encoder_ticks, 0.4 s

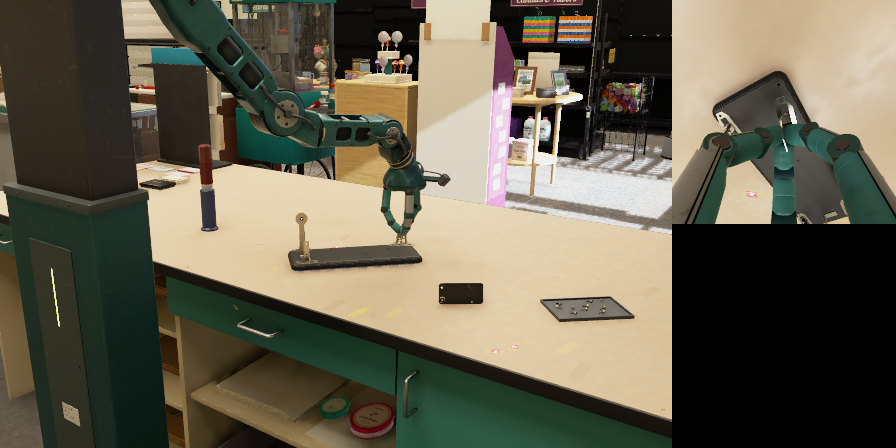R joints 23 33 51 9 -46 166, 585 -199 86, -1 1 -100, -97 22 1, 2, tips 0 -9 152, 8 4 153, -9 5 152. Torso joints 769. Base. Camera -728 -957 543, 78 56 -28, 59 -81 -1
2308,2429,2628,2150,1527,3939,2,0,-9,152,8,4,153,-9,5,152,769,0,0,2048

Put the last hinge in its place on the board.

2315,2464,2518,2147,1613,3945,0,0,-7,151,5,1,151,-6,3,150,769,0,0,2048
